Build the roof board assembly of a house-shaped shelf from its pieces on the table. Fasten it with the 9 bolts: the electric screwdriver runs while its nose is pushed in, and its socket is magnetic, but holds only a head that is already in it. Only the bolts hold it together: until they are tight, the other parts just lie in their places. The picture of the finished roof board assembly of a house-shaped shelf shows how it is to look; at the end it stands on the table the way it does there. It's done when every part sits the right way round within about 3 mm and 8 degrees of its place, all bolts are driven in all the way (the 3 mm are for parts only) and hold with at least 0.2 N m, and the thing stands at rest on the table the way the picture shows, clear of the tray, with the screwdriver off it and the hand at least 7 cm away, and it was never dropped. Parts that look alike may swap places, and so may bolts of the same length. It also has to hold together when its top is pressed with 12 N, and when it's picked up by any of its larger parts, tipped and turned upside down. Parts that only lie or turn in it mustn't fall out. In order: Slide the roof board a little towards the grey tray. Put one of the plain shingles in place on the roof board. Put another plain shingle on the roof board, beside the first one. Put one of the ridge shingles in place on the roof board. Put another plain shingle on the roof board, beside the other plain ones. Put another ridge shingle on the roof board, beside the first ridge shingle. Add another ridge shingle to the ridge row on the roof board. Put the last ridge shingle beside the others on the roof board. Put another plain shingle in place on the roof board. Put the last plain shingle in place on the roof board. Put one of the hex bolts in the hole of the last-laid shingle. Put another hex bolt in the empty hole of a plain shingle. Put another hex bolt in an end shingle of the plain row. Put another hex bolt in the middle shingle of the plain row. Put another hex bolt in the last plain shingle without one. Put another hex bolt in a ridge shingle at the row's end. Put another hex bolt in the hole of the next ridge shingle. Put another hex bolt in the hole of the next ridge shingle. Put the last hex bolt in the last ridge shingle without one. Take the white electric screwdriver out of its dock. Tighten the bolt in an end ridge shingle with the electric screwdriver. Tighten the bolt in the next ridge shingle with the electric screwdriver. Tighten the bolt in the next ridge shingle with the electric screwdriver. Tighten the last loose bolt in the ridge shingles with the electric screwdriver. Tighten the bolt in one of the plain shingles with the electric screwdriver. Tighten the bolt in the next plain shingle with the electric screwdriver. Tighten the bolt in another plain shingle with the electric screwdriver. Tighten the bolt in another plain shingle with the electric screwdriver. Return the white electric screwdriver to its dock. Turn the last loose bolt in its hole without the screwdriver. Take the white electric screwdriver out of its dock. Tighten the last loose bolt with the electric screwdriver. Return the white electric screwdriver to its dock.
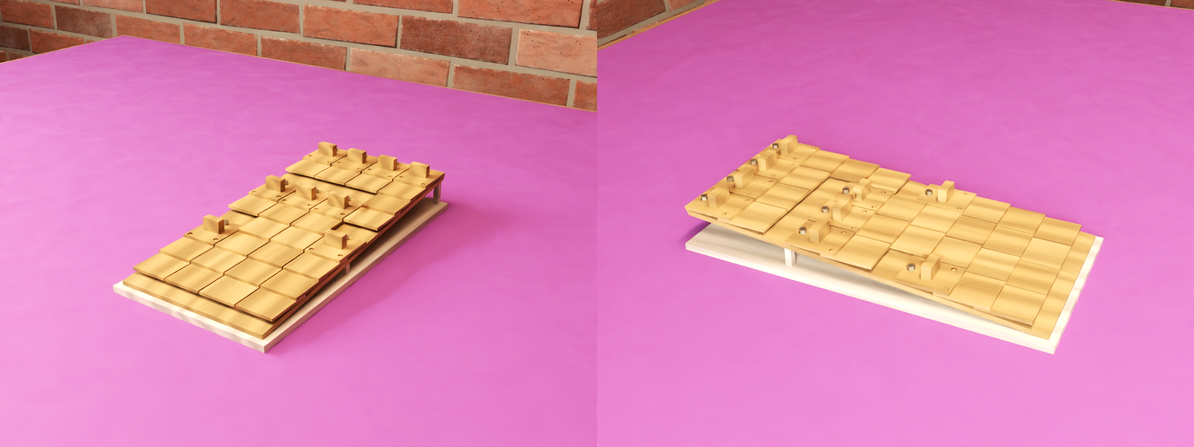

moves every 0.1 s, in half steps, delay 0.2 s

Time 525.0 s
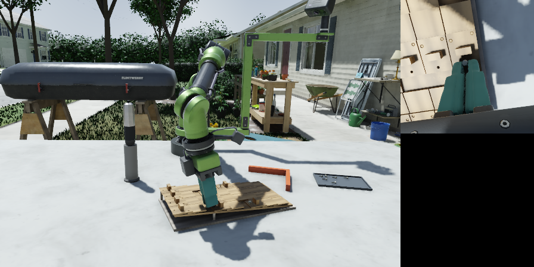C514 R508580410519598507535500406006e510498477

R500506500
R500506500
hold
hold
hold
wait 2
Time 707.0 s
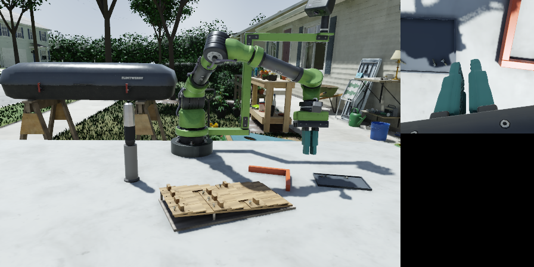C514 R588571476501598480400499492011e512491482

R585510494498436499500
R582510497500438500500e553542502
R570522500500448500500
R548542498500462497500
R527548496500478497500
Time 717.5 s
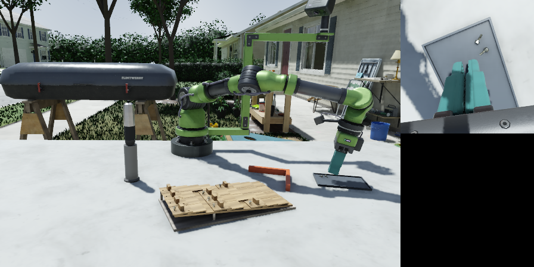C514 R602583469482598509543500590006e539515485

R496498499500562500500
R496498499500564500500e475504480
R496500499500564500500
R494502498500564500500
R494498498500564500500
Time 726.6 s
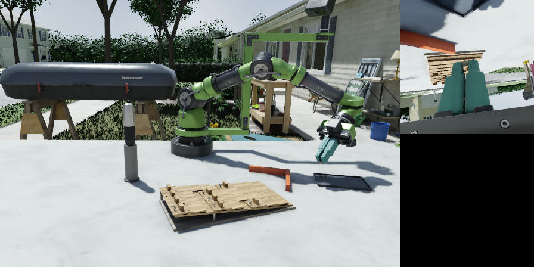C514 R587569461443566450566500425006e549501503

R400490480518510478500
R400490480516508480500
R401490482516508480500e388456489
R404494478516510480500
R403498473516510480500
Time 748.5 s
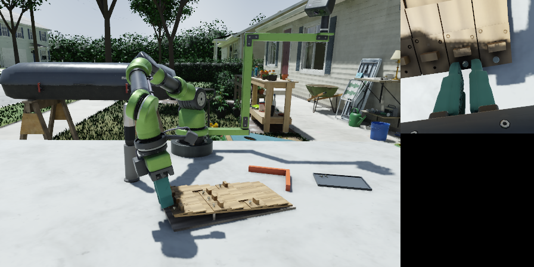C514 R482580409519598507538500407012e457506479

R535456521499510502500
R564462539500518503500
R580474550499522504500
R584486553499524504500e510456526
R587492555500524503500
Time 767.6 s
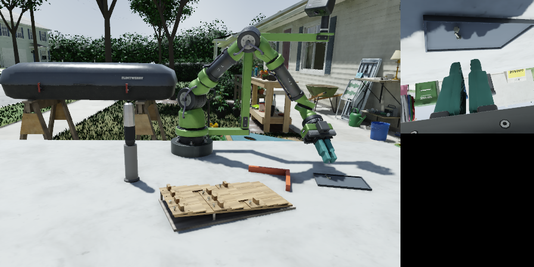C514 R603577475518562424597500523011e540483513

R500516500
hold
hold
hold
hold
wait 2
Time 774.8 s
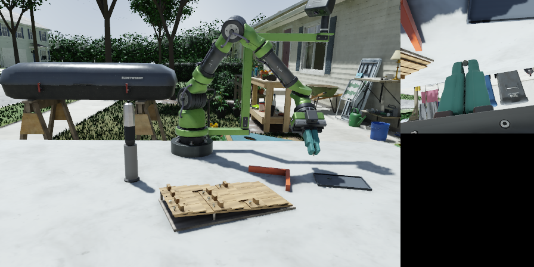C514 R584566466500572431600500499006e525474510

R400488455527532496500
R403492457525530495500
R406496457523530493500
R406500454523532491500e449498484
R407502453523532491500
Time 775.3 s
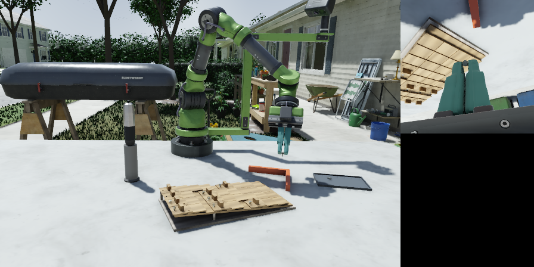C514 R557564454486587453595500470006e508468508

R404504453522530489500
R402504456521530486500
R402504456521532486500
R406504454520532485500
R407508455518530484500e444524467
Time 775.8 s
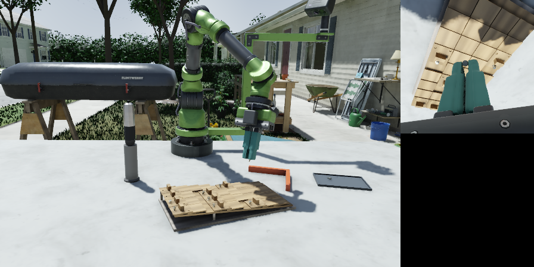C514 R531564441485596477583499444006e495468504

R406510454518530484500
R406514454517530483500
R405516456515530481500
R403516457514530480500
R406514460512530479500
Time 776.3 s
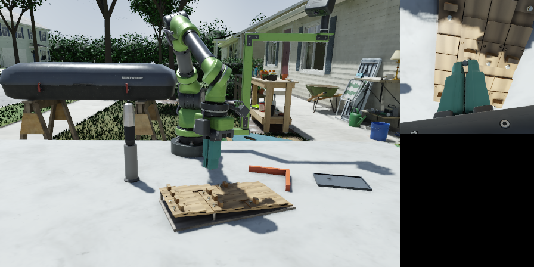C514 R505566429497600498563500422006e480475495

R415514465511528480500
R430516469508524484500
R454528481503516490500
R478536492501506496500e476528488
R494530498
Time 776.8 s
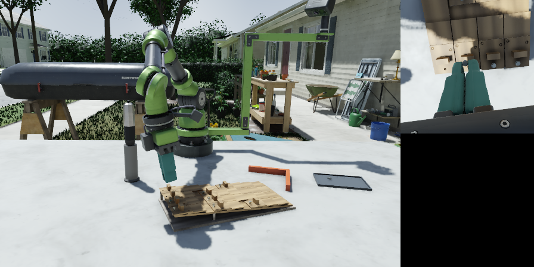C514 R481570419516598508541500409006e467487487

R500516500500500500500
R500506500
R500504500
hold
hold
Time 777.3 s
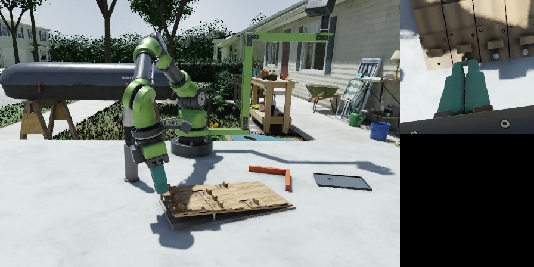C514 R479576418519598508538500407006e463491485

R500500500
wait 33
R503506500
R504510501
R504510501
R500508500
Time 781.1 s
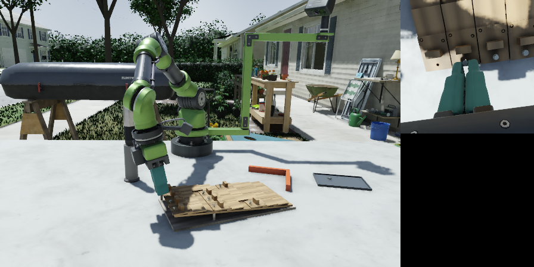C514 R479578418519598508538500407006e464491485

R498506499
R500506500
R500506500
R500506500
hold
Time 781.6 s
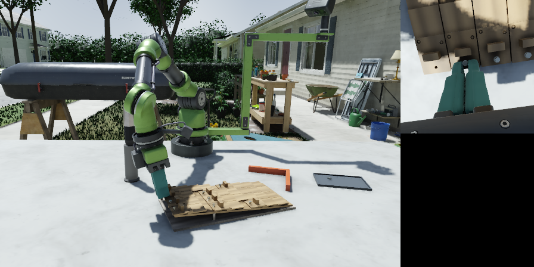C514 R479579418519598508538500407006e463492485

hold
hold
hold
hold
hold
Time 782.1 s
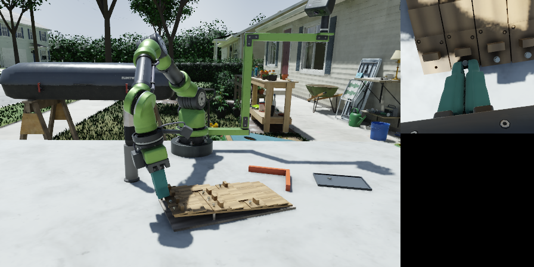C514 R479579418519598508538500407006e463492485

hold
hold
hold
hold
hold
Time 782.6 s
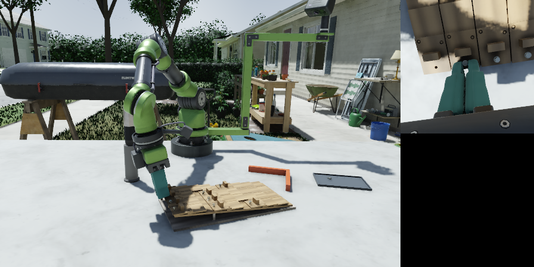C514 R479579418519598508538500407006e463492485

hold
hold
hold
hold
hold
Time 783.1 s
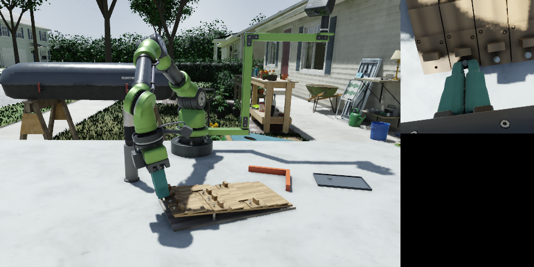C514 R479579418519598508538500407006e463492485

hold
hold
hold
hold
hold
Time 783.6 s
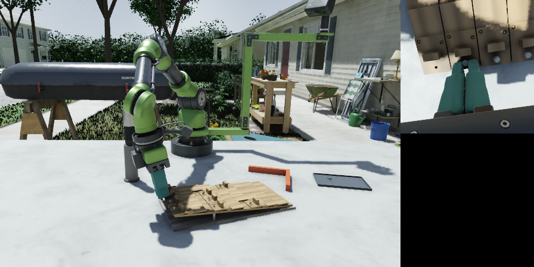C514 R479579418519598508538500407006e463492485

hold
hold
hold
hold
hold
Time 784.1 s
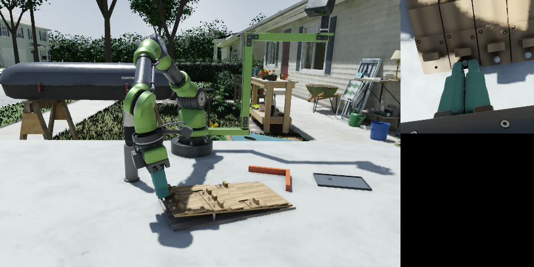C514 R479579418519598508538500407006e463492485

hold
hold
hold
hold
hold
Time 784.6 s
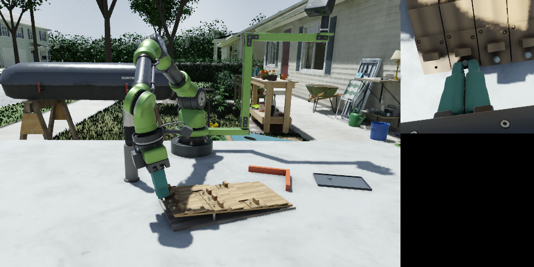C514 R479579418519598508538500407006e463492485

hold
hold
hold
hold
hold
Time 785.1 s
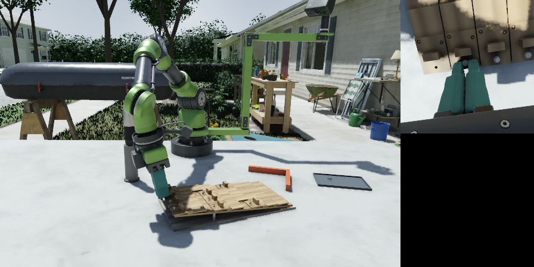C514 R479579418519598508538500407006e463492485

hold
hold
hold
hold
R498502499
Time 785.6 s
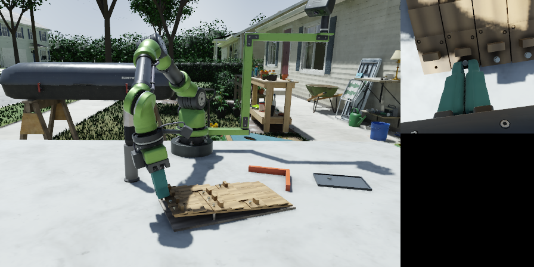C514 R479579418519598508538500407006e463492485

R498498499
R500496500
hold
R499502502
R499506502
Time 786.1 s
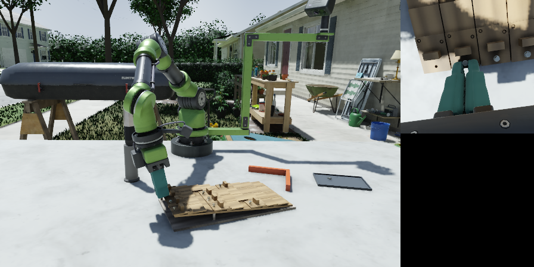C514 R479579418519598508538500408006e464492485

hold
hold
hold
hold
hold
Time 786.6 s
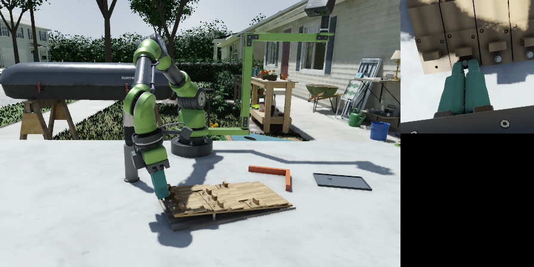C514 R479580418519598508538500407006e463492485

R501500498
hold
hold
R502500501
hold
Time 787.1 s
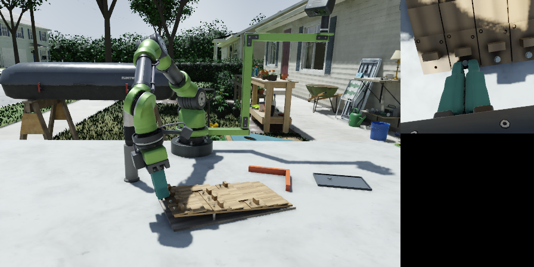C514 R479580418519598508538500407006e463492484

R500502500
hold
hold
R500502500
hold
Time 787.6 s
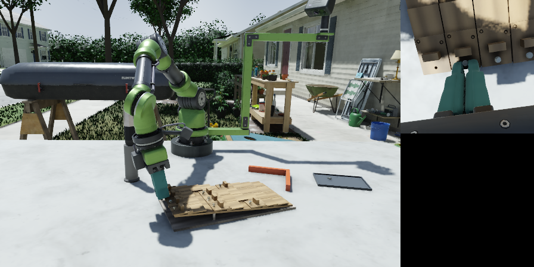C514 R479580418519598508538500407006e463492484

hold
hold
hold
hold
hold
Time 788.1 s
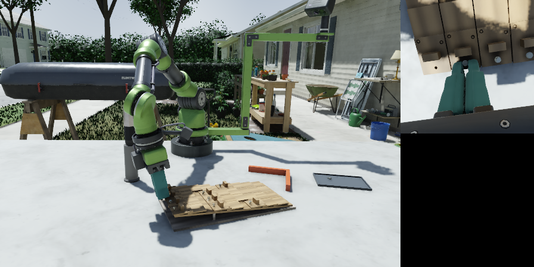C514 R479580418519598508538500407006e463492484

hold
hold
hold
hold
hold
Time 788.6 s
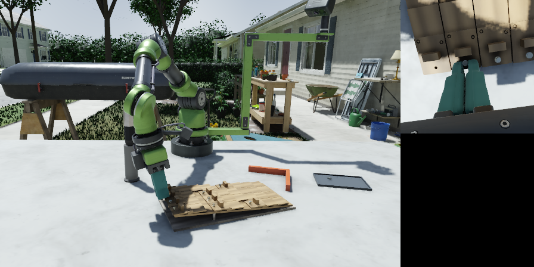C514 R479580418519598508538500407006e463492484

hold
hold
hold
hold
hold
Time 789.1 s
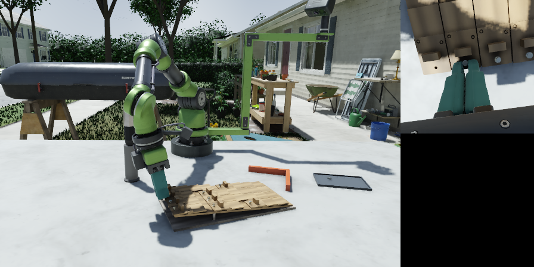C514 R479580418519598508538500407006e463492484

hold
hold
hold
hold
hold
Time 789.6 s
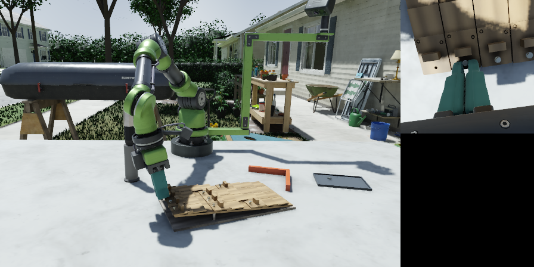C514 R479580418519598508538500407006e463492484

hold
hold
hold
hold
hold
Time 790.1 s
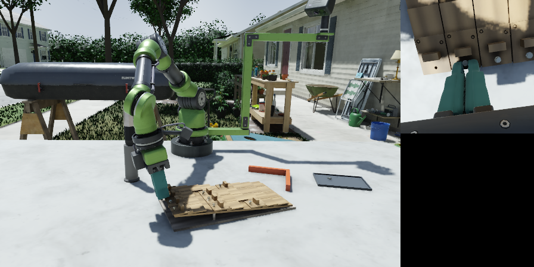C514 R479580418519598508538500407006e463492484

hold
hold
hold
hold
hold
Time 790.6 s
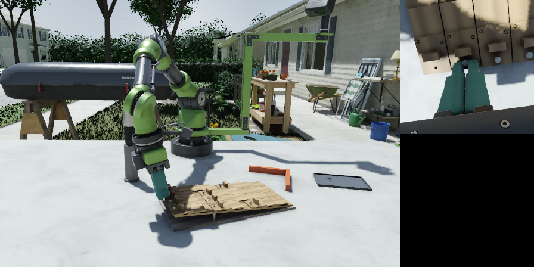C514 R479580418519598508538500407006e463492484

hold
hold
hold
hold
R499502502500500500506
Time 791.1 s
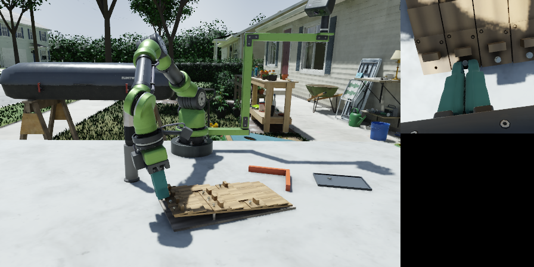C514 R479580418519598508538500407006e463492484

hold
hold
hold
hold
hold
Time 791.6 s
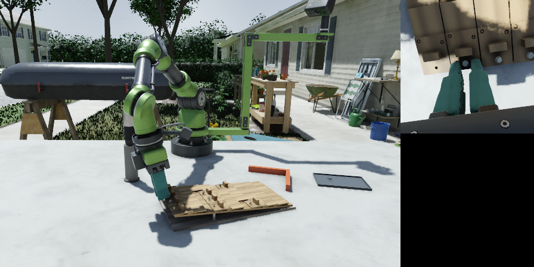C514 R479580418519598508538500407012e463492485

hold
hold
hold
hold
hold
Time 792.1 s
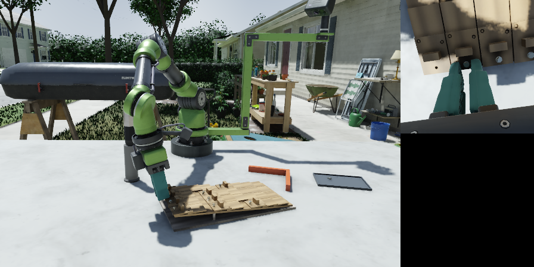C514 R479580418519598508538500407012e463492485

hold
hold
hold
hold
hold
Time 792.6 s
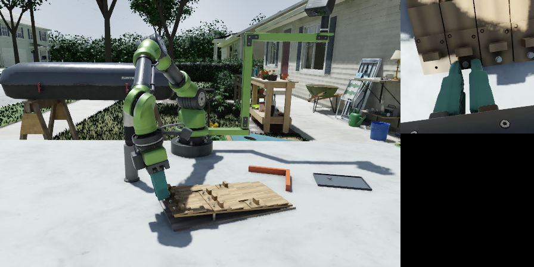C514 R479580418519598508538500407012e463492485

hold
hold
hold
hold
hold
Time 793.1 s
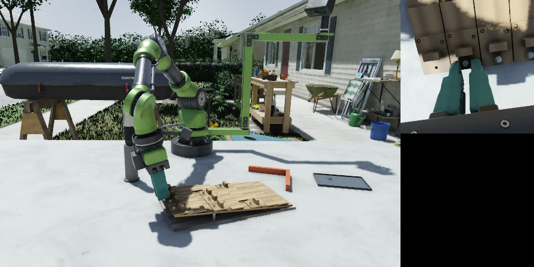C514 R479580418519598508538500407012e463492485

hold
hold
hold
hold
hold
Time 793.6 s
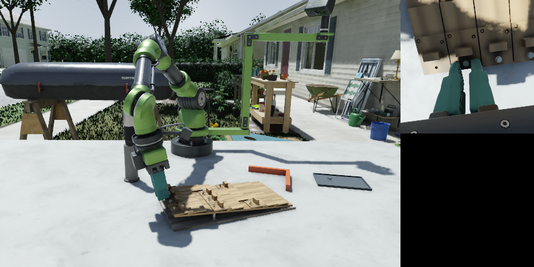C514 R479580418519598508538500407012e463492485

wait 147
R501494498
R501480498
R506462499500502500503
R518444507499506502500
R539444519499514504500
R566466533498524506497
R587486542498532509500
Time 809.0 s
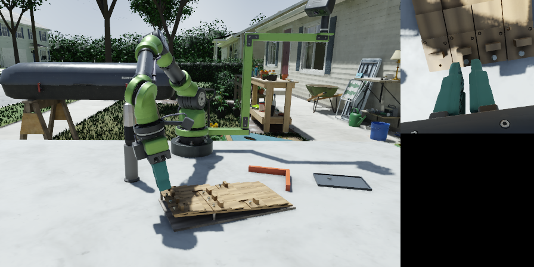C514 R481572418519598507536500407015e465488487

R593494545500534510500e547456531
R593496545500534510500
R592496542498534509500
R594494543500534510500
R594494543501534508500
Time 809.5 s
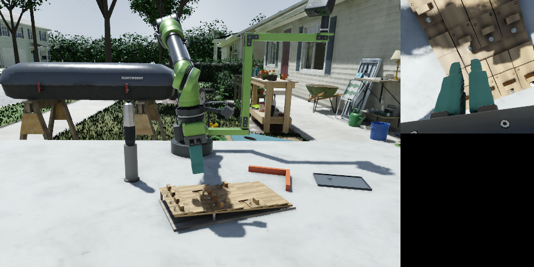C514 R502567429512599501509500400012e477476495

R595496542501534508500
R596500540502534510500
R597504543504534508500e551502498
R597506543504534508500
R595504544504532508500
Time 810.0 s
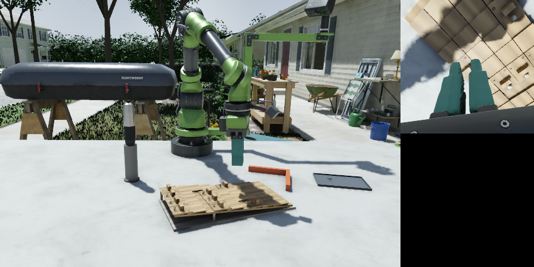C514 R528566440502600499478500403012e493471500

R595504544504532508500
R595506544504532508500
R597508543504532508500
R598510541505532507500e560530487
R598512538505532507500
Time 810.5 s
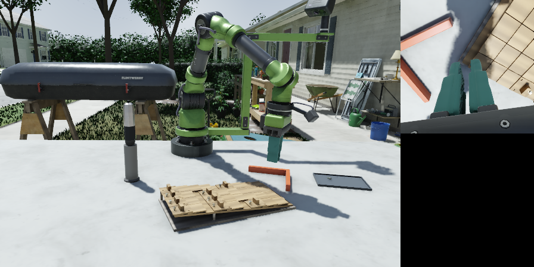C514 R554568452495600503449500414012e509474499

R596512540506532505500
R595512544506532505500
R595514544508532506500e591540528
R595518542508530506500e606546550
R589524536506526502500e598552551
